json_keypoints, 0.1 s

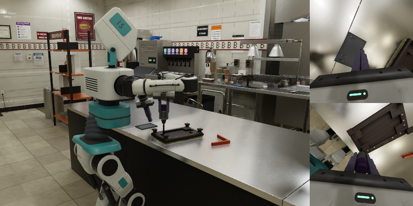R 336 -166 166, 0 0 -100, 71 -71 0, 33. L 450 141 62, 29 -8 -95, 56 -80 24, 2. Base. Camera -668 -1424 588, 58 79 -20, 80 -60 0
{"right": {"points": [335.6, -166.4, 286.0, 316.7, -147.5, 166.1, 354.3, -185.0, 166.0]}, "left": {"points": [414.6, 150.5, 176.1, 455.6, 132.5, 64.2, 443.6, 149.7, 59.1]}, "base": [0.0, 0.0, 0.000]}

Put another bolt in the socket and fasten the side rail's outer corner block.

{"right": {"points": [335.5, -166.8, 280.5, 328.2, -159.4, 160.5, 342.6, -173.6, 160.4]}, "left": {"points": [414.3, 144.8, 178.8, 458.0, 121.7, 69.0, 449.9, 139.3, 63.9]}}
